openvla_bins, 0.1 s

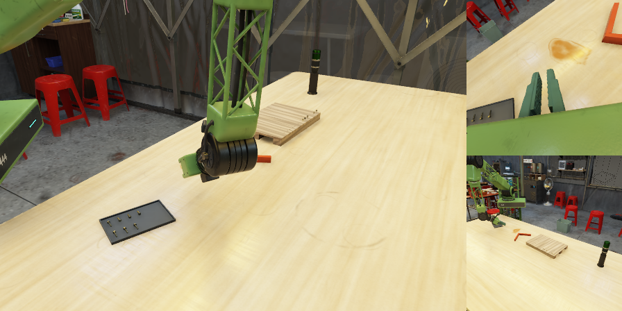R -109 33 912, -42 16 89, 87 -22 44, 12. Base. Camera 506, 0 -89 -45

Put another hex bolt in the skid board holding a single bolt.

128 128 128 128 128 128 29 112 111 129
